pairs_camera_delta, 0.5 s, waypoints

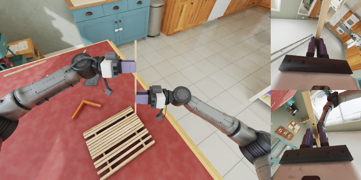R 12 30 493, -100 1 1, 0 50 -86, 22. L -9 -87 425, 100 0 -1, 0 -50 86, 11. Base. Head 0 54. Camera 687, 0 -59 -81

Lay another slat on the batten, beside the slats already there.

R: position x=+0 y=+0 z=+0 rotation rx=+0.6 ry=-0.1 rz=+0.1 grip=-22 | L: position x=+0 y=+0 z=+0 grip=+14 | base forward=+0 left=+0 turn_left=+0.0
